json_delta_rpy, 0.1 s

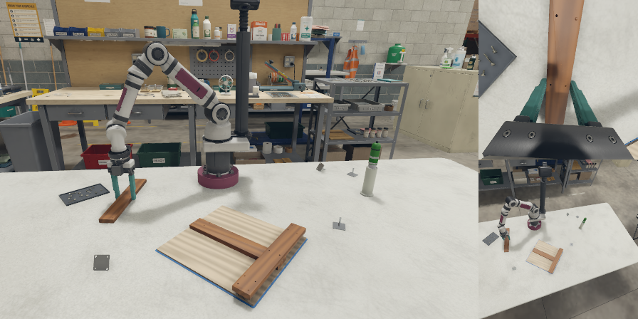R 133 -342 775, 0 0 -100, 17 98 0, 46. Camera 1093 -66 1278, -92 13 -36, 13 99 2

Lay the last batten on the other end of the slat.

{"arm": {"position": {"x": 0.0, "y": 0.0, "z": 2.0}, "grip": 0.45}}
